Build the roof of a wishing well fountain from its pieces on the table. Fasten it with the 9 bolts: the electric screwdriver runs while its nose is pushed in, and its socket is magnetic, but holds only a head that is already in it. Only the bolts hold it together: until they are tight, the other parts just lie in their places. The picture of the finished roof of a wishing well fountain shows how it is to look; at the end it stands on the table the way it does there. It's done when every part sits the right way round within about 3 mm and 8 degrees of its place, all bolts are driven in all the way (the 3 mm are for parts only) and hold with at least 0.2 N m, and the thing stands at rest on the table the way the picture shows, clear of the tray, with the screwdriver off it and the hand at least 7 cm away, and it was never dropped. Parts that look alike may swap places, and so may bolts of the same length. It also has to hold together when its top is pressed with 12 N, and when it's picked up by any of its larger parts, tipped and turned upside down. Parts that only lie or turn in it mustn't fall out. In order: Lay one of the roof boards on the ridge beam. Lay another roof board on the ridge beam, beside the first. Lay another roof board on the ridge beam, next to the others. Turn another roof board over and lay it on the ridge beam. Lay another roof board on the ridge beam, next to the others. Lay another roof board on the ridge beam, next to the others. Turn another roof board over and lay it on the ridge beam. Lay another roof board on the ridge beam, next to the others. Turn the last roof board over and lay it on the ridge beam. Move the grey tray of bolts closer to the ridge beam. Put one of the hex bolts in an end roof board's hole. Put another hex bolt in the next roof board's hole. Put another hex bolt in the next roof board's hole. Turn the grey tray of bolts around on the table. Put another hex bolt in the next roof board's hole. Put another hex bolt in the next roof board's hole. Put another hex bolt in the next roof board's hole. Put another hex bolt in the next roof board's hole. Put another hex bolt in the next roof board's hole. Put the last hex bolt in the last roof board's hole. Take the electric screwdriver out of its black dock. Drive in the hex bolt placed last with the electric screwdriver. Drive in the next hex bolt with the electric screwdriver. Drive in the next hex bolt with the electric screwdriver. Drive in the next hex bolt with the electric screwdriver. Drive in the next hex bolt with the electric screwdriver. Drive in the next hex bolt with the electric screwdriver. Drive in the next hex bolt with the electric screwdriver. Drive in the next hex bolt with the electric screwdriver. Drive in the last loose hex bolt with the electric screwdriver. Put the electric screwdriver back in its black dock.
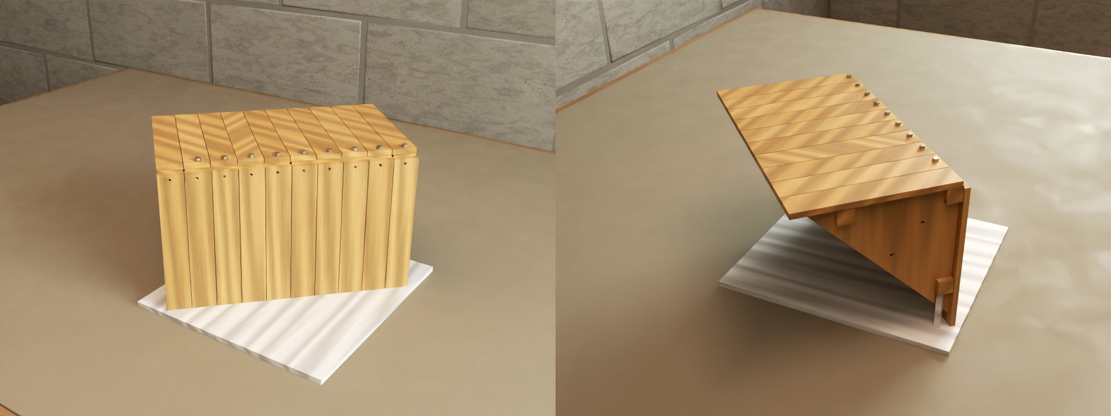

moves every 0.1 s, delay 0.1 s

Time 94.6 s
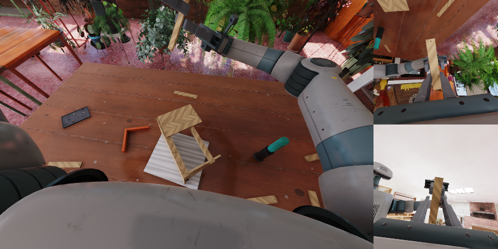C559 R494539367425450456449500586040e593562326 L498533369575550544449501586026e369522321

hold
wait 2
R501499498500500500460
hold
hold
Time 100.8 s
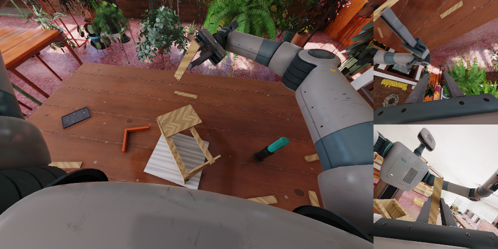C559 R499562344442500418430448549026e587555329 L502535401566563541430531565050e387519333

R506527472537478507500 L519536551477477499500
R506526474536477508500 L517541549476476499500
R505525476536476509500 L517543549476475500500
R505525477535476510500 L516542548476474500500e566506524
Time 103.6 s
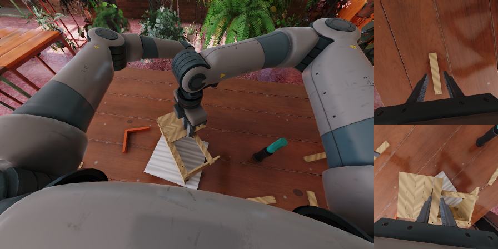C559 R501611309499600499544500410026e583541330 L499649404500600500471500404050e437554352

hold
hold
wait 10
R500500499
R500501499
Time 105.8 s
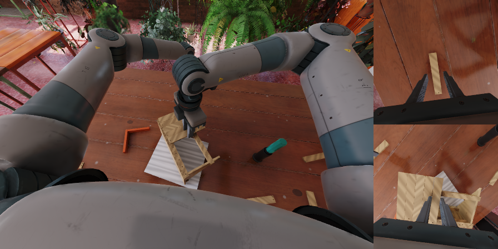C559 R500614310499600499544500410026e583543330 L499650404500600500471500404050e437554352

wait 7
R499499499
hold
R499499498
hold
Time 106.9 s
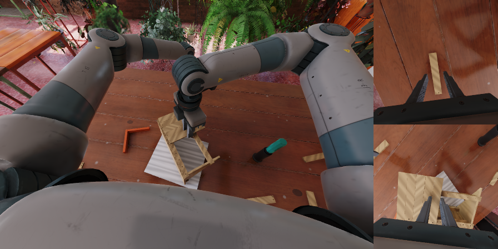C559 R500614310499600499544500410026e583543330 L499650404500600500471500404050e437554352

hold
R500499499
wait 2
R500499499501500500515
R500499499501500500503
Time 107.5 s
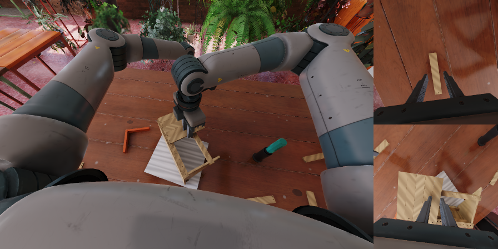C559 R500614310499600499544500410026e582543330 L499650404500600500471500404050e437554352

hold
R501498499
R501496498
R501494498
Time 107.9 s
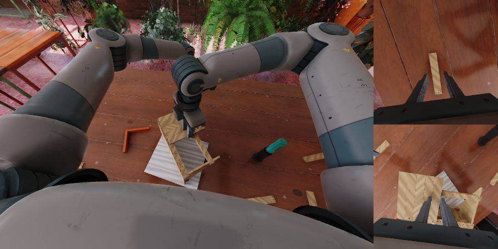C559 R500613310499600500544500410029e582543330 L499650404500600500471500404050e437554352

R500494499500500500515
R500495499
R500496499
hold
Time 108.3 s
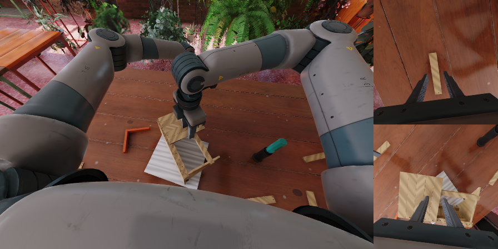C559 R500612310499600500544500410044e582542330 L499650404500600500471500404050e437554352

hold
hold
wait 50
L500501499500500500490
L500509499
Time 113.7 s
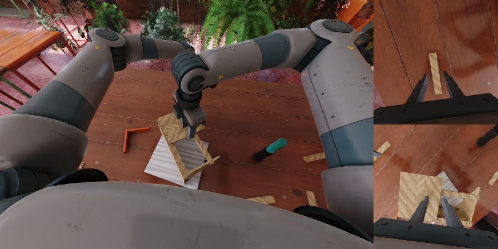C559 R500612310499600500544500410044e582542330 L499650404500600500471500404047e437554352

L500516500
L501519500
L501516500
L501509499
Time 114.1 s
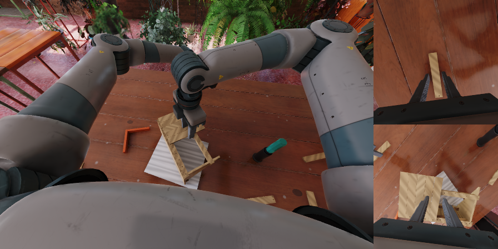C559 R500612310499600500544500410044e582542330 L499656405500600500471500404040e438558352

hold
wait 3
L500499499
L500499499500500500460
hold
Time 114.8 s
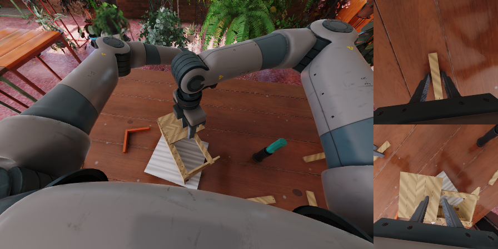C559 R500612310499600500544500410044e582542330 L499657405500600500471500404040e439559352

hold
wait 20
R501498499 L500497499
R507492502 L500489498
R516486505500501500500 L499478496
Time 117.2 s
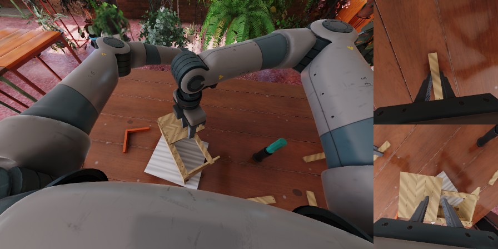C559 R500611310499600500544500410044e583541330 L499657405500600500471500404026e438559352

R531483509500508500500 L499463491500498500500e491476501
R545483513500516500506 L498453484500494500500
R555486516500524500500 L497446476500488500500
R561489518500529500500 L495445469499483500500e476461497
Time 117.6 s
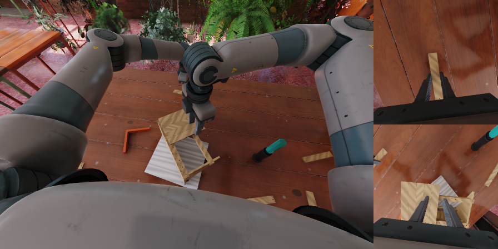C559 R511608314499600500533500406050e598539324 L499646402501600501475501403026e432549352

R563492519500534500500 L493446465499478500500
R564493519500537500500 L492447462499475500500
R563494519500540499500e559497461 L492449458498473500500
R562495518500541499500 L491451455498473500500e478463490
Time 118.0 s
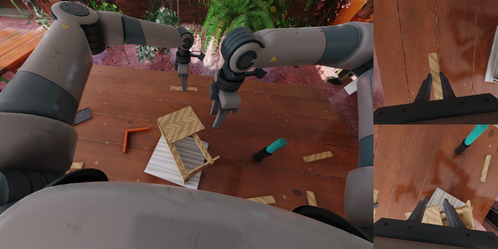C559 R533604320498600500493500400050e620537312 L496626390501600501500501400026e422534350

R559496518500542499500 L491454454498474500500
R557496517500542499500 L491457454499475500500
R555497517500543499500 L492462458499479501500
R554497517500543499500 L493467462499483501500
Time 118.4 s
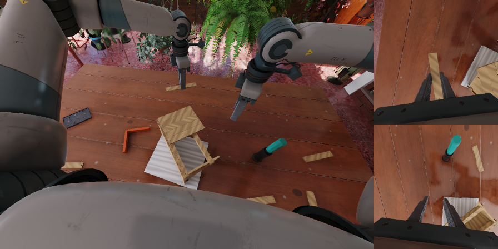C559 R553602327499600500446500416050e636537298 L493611376501600501530501405026e414521346

R553497516500542499500 L494473469499488500500e491480491
R552496516500542499500 L495479476499492500500
R552497516500542499500e522499470 L496487484
R552498515500543499500 L497493492499498500500
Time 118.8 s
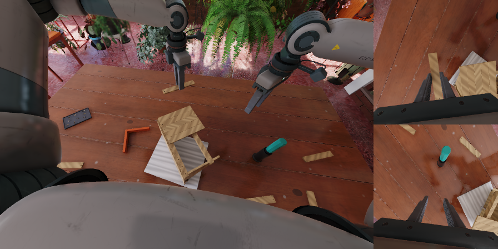C559 R571601332499600500412499453050e645537287 L491602366501600501543500410026e410515343

R552498515500543499500
R552498515501542499500
R552498516501542499500
R552498516500542499500
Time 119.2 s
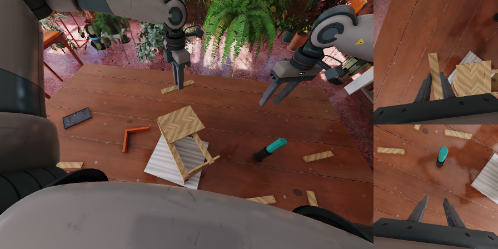C559 R590600338499600500400499502050e651538277 L491601365501600500544500410026e410514343

R553498516500542499500e509500484
R555499516500542499500
R557498517500542499500
R559499517500542499500
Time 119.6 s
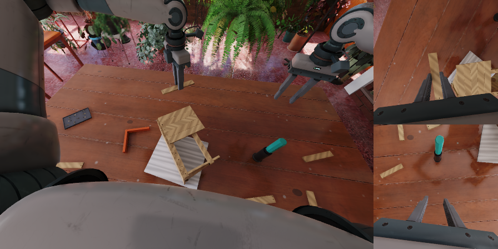C559 R606601343500600500411500545050e653539272 L491601365500600500544500410026e410515343

R560499519500541499500
R561499519501539499500
R560499519501536499500
R556499518501531499500e497498505
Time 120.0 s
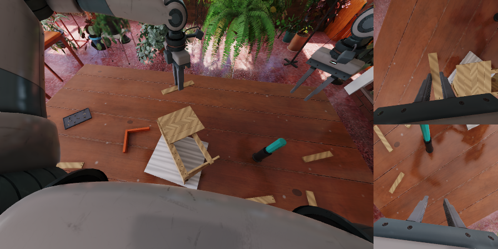C559 R627601349499600499443500582050e655540269 L491602365500600500544500410026e410515343

R549499516500525499500
R542499514500519499500
R532498511501514499500 L499499499
R524499508501509499500
